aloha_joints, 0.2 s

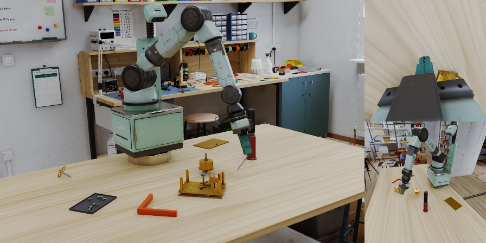R joints -30 45 -5 114 -17 3 -23, 463 178 113, 31 8 -95, 88 -41 26, 3. Camera 1735 -913 624, -82 52 -23, 54 84 -4
[-0.516, 0.785, -0.080, 1.988, -0.297, 0.051, -0.400, 0.03]

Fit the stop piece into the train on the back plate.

[-0.434, 0.727, -0.088, 2.152, -0.206, -0.206, -0.306, 0.00]
